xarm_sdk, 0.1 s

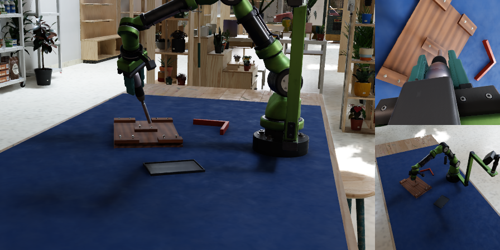R 471 -4 170, 8 -50 -86, -39 -81 43, 37. Camera -34 1545 434, 20 -95 -23, -98 -21 2
arm.set_servo_cartesian([470.8, -3.9, 169.7, 153.4, -14.8, -18.3])
arm.set_gripper_position(335)

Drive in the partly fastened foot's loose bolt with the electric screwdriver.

arm.set_servo_cartesian([471.4, -16.1, 179.6, 159.5, -15.5, -15.4])
arm.set_gripper_position(0)
